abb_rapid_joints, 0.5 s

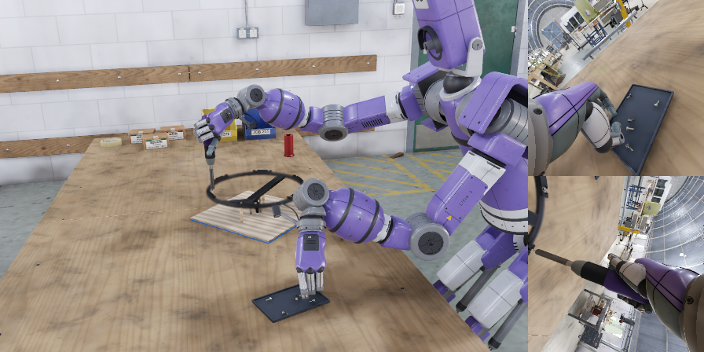R joints 96 32 -33 67 69 -48 -96, 789 -226 278, 91 -16 -39, 16 99 -4, 0, tips 66 95 79, 21 39 86, 5 32 75, -11 26 59. L joints 61 0 -8 89 -36 -111 70, 557 246 21, 0 0 -100, -20 -98 0, 4, tips 17 -33 106, 18 -61 108, 6 -44 74, -10 -41 66. Torso joints 361. Base. Camera 765 1236 646, -12 -94 -32, -99 14 -4
T_ROB_R: MoveAbsJ [95.5,31.5,-33.1,66.6,68.9,-47.7,-96.4], vmax, fine, tool0;
T_ROB_R: g_MoveTo 0.0;
T_ROB_R: Set_thumb [65.7,95.5,78.9];
T_ROB_R: Set_index [20.9,39.5,86.2];
T_ROB_R: Set_middle [5.0,31.8,74.8];
T_ROB_R: Set_ring [-11.0,25.7,59.2];
T_ROB_L: MoveAbsJ [60.6,-0.5,-7.9,88.9,-36.0,-110.8,70.5], vmax, fine, tool0;
T_ROB_L: g_MoveTo 4.3;
T_ROB_L: Set_thumb [17.3,-33.0,106.3];
T_ROB_L: Set_index [18.4,-60.8,107.8];
T_ROB_L: Set_middle [6.4,-43.8,73.8];
T_ROB_L: Set_ring [-10.4,-40.6,66.2];
Set_torso [361.2];
Set_base [0.0,0.0,0.0];

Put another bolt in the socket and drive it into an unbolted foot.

T_ROB_R: MoveAbsJ [94.8,31.4,-33.1,66.7,68.8,-47.2,-96.5], vmax, fine, tool0;
T_ROB_R: Set_thumb [64.0,95.7,79.8];
T_ROB_R: Set_index [21.1,39.1,78.6];
T_ROB_R: Set_middle [5.5,34.4,65.8];
T_ROB_R: Set_ring [-11.0,29.9,53.6];
T_ROB_L: g_MoveTo 4.4;
T_ROB_L: Set_thumb [17.6,-32.7,106.1];
T_ROB_L: Set_index [18.4,-59.8,107.5];
T_ROB_L: Set_middle [5.7,-43.8,74.0];
T_ROB_L: Set_ring [-10.4,-40.6,66.3];
Set_base [0.2,0.1,0.0];
